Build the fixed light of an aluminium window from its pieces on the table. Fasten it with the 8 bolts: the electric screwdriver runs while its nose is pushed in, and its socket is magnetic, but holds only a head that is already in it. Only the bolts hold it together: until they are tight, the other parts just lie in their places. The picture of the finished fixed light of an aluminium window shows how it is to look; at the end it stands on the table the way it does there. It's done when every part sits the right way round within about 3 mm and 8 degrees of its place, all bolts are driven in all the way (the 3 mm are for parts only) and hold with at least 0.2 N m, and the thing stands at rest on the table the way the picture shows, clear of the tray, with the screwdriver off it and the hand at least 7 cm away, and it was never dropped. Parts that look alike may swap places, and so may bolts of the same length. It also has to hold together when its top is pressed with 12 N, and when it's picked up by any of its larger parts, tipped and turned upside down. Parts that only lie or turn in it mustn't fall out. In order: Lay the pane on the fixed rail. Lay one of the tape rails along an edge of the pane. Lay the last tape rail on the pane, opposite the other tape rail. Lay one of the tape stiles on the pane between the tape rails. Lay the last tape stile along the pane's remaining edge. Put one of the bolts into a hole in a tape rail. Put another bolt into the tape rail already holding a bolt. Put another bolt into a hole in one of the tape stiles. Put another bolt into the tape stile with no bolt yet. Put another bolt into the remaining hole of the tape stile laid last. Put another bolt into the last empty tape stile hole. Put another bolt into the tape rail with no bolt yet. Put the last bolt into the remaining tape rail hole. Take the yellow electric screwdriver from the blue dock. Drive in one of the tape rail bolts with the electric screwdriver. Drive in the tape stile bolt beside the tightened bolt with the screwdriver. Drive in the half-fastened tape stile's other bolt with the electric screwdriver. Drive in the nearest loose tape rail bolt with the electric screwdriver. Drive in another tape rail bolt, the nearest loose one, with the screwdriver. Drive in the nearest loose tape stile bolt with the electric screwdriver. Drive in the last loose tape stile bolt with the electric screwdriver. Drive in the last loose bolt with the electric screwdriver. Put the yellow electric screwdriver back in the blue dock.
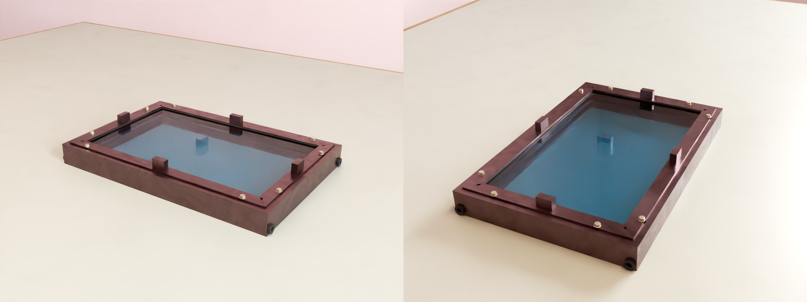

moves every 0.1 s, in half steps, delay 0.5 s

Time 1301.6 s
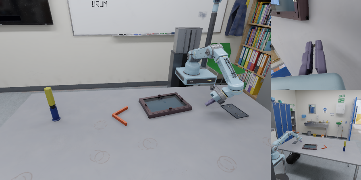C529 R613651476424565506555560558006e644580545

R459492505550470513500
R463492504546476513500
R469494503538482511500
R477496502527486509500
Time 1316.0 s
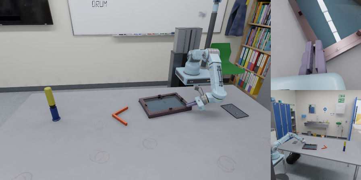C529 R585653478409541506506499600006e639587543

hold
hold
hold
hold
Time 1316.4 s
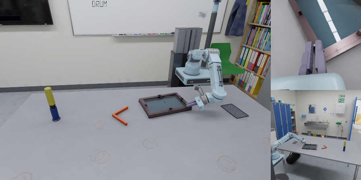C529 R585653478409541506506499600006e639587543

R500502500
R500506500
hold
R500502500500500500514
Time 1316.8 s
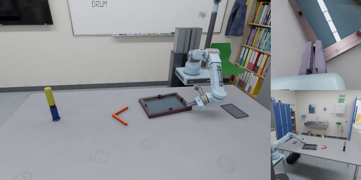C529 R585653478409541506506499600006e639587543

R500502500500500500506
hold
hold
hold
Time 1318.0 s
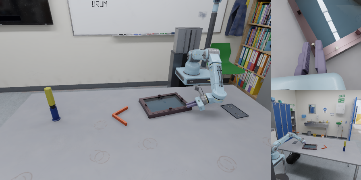C529 R586653479409541506506499600012e639586543

R518482495476510494500e494484507
R528478496464518490500
R535480495457524489500
R538484494453528488500
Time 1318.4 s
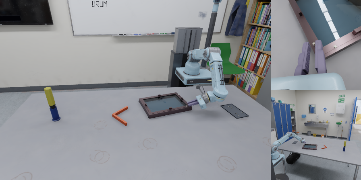C529 R588650479409541506507501600012e640584543

R542488492450530487500
R547490493448532488500
R548494492450536487500
R548496490452538486500
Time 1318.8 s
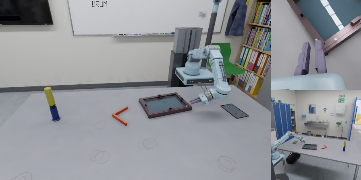C529 R593646478413548506519523595012e640581545

R548496490452538486500
R548498490452538486500e502498499
R548500490454540487500
R546502491459540488500
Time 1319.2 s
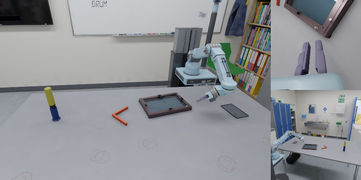C529 R604644476420560507548556568012e642578546

R548504490461542487500
R546504491461546487500
R550506491461548487500
R552506491461548487500
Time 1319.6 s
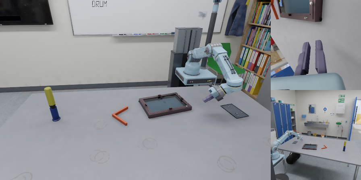C529 R615644473429570507568568527012e643578546

R551504493461550487500
R547504493465550488500
R547502493467550487500
R547504495470548488500e503508497
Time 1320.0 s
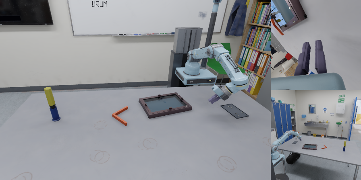C529 R624644472437577508576564488012e646580545

R547506495472550487500
R546510491473554487500
R551510489473556487500
R550510491474556489500
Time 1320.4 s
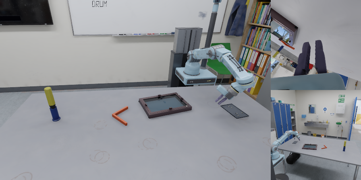C529 R635645470447585508568547444012e649582544

R550512491476558488500
R550516490478558487500
R545520489480556486500
R540520493484554487500
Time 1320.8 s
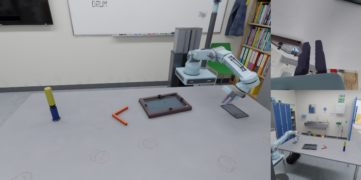C529 R646647468459591508542527413012e652586543

R542522492487556488500
R542524492487556488500
R532520494489548489500
R522514496493534492500
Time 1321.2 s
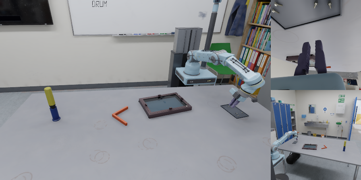C529 R657651466473596508496508400012e655592542

R514510497497518497500
hold
hold
hold
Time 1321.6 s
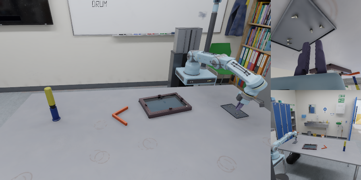C529 R665655465483598509462502407012e658599540

hold
hold
hold
hold
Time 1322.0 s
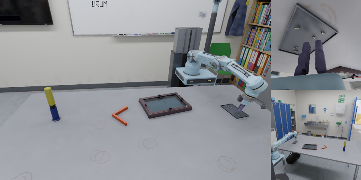C529 R667656465485598509455501411012e659601540

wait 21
R500502500
R500508500
R500514500499498498500
R500518500
R501518502500498500500
R501522502
R498518501500498500500
R498512501
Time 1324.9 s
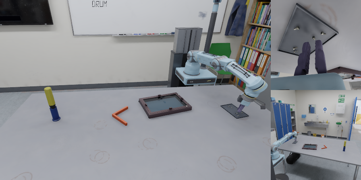C529 R667658465485599508456501410012e658601540

R501506502
hold
hold
hold
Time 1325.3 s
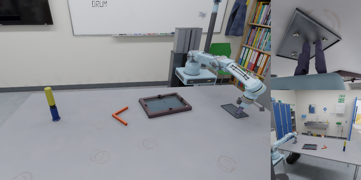C529 R666662465485599508457501410012e658601540

R500502500500500500488
hold
hold
hold
hold
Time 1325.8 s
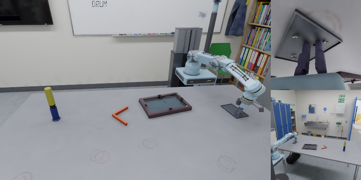C529 R667662465485599508457501410012e657601540

hold
hold
hold
hold
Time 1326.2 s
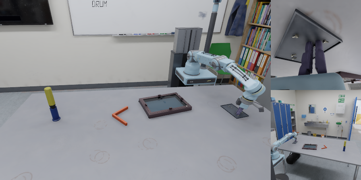C529 R667662465485599508457501410006e657601540

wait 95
R498498501500498500500
R497490503501496502500
R488484509503488503500
R477480518505472507500e475452507
R462482523507458508500
R455486528512450510500
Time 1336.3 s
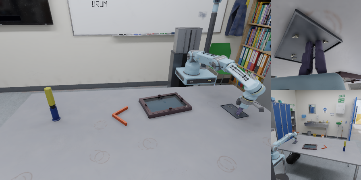C529 R667662465485599508457501410006e657600540

R452492531515446511500
R451494534518444512500
R447492535520442512500
R447494535520442514500
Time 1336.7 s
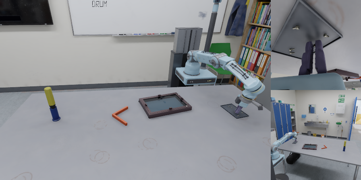C529 R661659469479598508476503403006e652591542

R445492534522442513500
R445492534525442514500
R445494534527444513500
R447494535529446515500e479470512
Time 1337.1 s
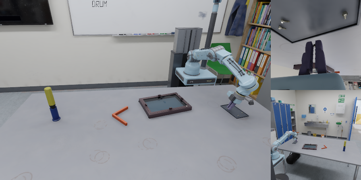C529 R651657476467594508518515403006e647580545

R447492535531446514500
R449492535533448513500
R449492535533448513500
R450492532533452513500
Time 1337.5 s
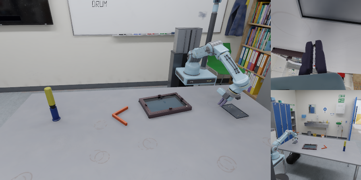C529 R640656482456590507551531420006e643572549

R450492532535456512500
R451490534537454514500
R447490535539452513500
R445492536542454514500
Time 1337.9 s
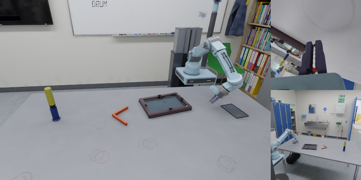C529 R627654491443582507574555462006e639565552

R445496536544456515500e487488511
R447494535546456514500
R449490535546458513500
R449490535547460512500
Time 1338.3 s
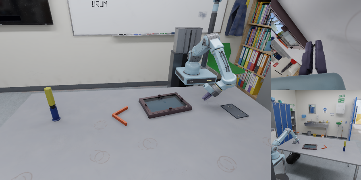C529 R616652498434574507575566506006e637561555

R447490535548462514500
R447490535551464515500
R449490535551466515500
R452492531548468514500
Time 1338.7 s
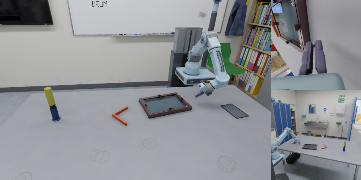C529 R605651505425566507561565546006e635558558

R452494531549470511500
R451494534550472513500e492498501
R456494530546476513500
R468496523535482508500
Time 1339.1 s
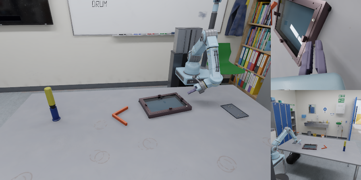C529 R592648514416554507534542584006e635556559

R482496513524488506500
hold
R498500501503500501500
hold
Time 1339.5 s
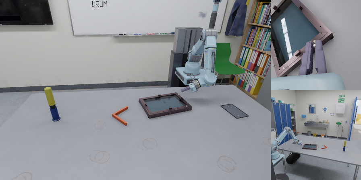C529 R582647521410543506512510599006e634555560

hold
hold
hold
hold
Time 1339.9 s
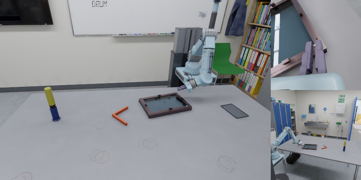C529 R580647522409540506506499600006e634555559

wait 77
R496502500
R485506501
R475510503
R469514503
R469516503
R475516503
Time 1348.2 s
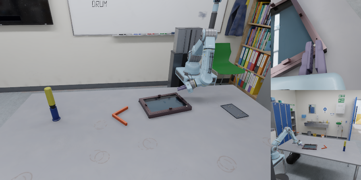C529 R579647522409540506507499600006e634556559

R484514502
R494512500
R500508500
R502506499
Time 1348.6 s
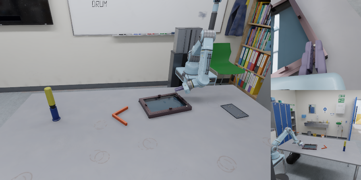C529 R573650523409540507507499600006e631558558

R500506500
hold
R500502500
hold
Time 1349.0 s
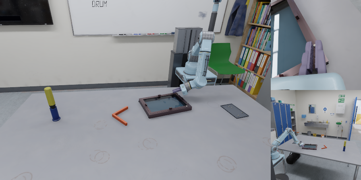C529 R571652523409540506507499600006e630560557

hold
hold
hold
hold
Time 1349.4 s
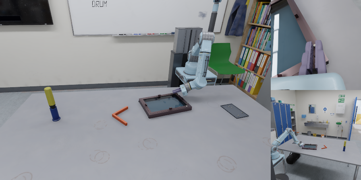C529 R571653523409540506507499600006e629560557

hold
hold
hold
hold
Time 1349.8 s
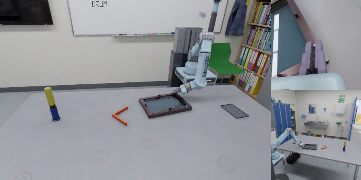C529 R571653523409540507507499600006e629560556

hold
hold
hold
hold
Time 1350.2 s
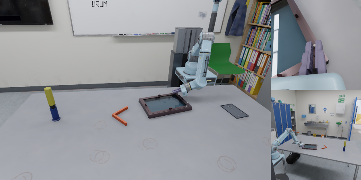C529 R571653523409540507507499600006e629560556

hold
hold
hold
hold
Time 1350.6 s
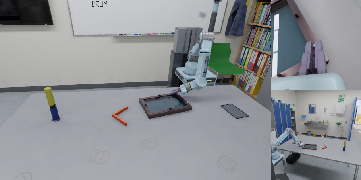C529 R571653523409540507507499600006e630560557

hold
hold
hold
hold
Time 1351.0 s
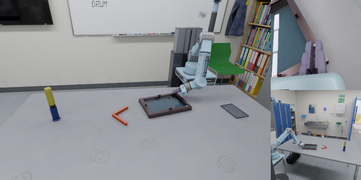C529 R571653523409540507507499600006e629560556

hold
hold
hold
hold
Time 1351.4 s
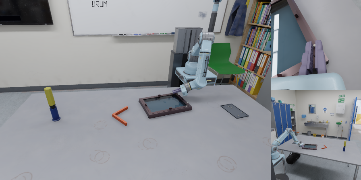C529 R571653523409540507507499600006e629560556

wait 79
R500504500
R500506500
R500506500
R500502500500500500514
R500500500500500500506
hold
